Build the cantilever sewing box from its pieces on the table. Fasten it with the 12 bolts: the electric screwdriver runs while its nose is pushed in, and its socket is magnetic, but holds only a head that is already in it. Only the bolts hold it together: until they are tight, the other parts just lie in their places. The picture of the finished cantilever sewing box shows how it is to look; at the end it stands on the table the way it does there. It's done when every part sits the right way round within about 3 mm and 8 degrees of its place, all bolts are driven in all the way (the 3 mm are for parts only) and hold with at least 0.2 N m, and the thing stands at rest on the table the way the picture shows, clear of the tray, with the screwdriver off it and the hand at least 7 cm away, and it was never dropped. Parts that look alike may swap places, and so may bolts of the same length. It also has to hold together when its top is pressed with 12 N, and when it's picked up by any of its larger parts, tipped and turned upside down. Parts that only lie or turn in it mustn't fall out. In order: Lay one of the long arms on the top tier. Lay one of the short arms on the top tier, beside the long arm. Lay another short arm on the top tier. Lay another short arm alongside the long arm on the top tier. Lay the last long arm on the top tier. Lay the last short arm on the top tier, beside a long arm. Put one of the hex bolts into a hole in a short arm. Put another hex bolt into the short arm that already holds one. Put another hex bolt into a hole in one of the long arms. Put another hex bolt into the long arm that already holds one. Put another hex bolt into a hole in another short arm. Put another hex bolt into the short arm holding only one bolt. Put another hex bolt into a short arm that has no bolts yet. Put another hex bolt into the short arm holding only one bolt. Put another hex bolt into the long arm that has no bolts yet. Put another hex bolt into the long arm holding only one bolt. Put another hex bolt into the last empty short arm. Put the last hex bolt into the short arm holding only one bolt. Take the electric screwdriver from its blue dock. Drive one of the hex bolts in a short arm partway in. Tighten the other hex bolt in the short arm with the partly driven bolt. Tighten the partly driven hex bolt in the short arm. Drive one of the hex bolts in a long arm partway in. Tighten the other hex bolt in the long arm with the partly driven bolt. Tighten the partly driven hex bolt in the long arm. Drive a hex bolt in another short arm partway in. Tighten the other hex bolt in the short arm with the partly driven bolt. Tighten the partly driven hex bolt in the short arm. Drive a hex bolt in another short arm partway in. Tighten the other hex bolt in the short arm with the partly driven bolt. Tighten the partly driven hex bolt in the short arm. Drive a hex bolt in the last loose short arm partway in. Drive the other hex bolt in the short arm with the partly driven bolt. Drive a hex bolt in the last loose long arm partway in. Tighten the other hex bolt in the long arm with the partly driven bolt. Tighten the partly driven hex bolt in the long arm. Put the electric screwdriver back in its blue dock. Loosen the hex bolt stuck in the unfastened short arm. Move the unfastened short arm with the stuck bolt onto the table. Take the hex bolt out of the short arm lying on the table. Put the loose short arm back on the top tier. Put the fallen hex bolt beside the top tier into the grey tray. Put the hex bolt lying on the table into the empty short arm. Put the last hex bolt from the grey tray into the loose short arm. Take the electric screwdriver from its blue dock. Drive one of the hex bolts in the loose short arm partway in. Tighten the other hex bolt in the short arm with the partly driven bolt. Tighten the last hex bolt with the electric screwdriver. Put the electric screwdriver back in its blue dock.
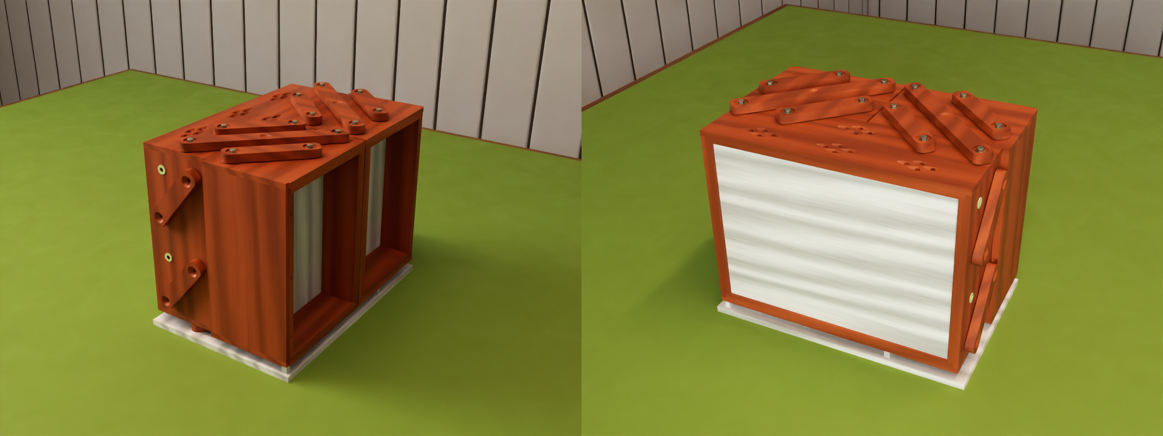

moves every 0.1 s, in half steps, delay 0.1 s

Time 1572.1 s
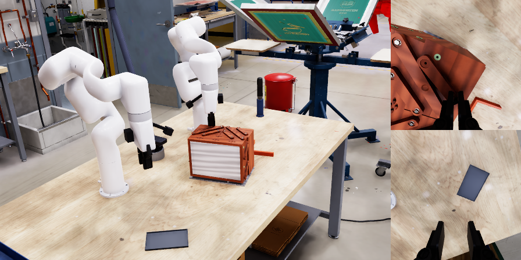C523 R446658557500600499544499410034e369591631 L505673676500600500497500600006e474590776

L500500500500458500500
L500500500500456500500
L500500500500454500500
L500500500500456500500
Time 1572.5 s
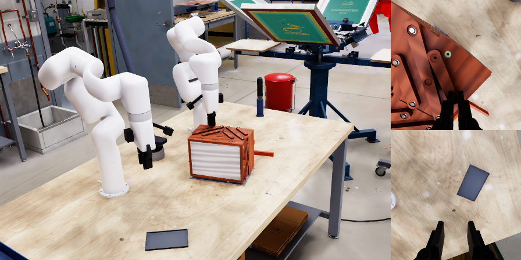C523 R446658557500600499544499410034e369591631 L504673676499600499471501596006e472590776

L500500500500472500500
L500500502502488500500
hold
hold
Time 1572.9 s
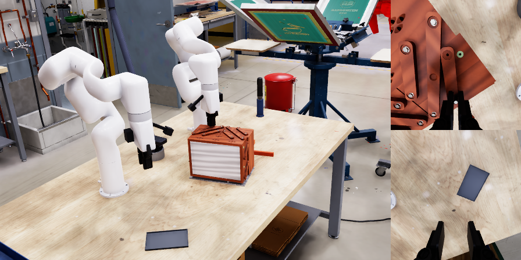C523 R446658557500600499544499410034e369591631 L504673676500600499452501588006e471590775

L500500502500500500500
L500500500500488500500
L500502500500472500500
L500502500502460500500
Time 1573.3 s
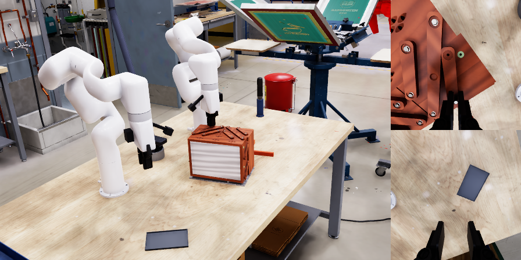C523 R446658557500600499544499410034e369591631 L504673676500600499449501586006e471590775

L500500500500456500500
L500500500500454500500
L500500500500456500500
L500500500502468500500
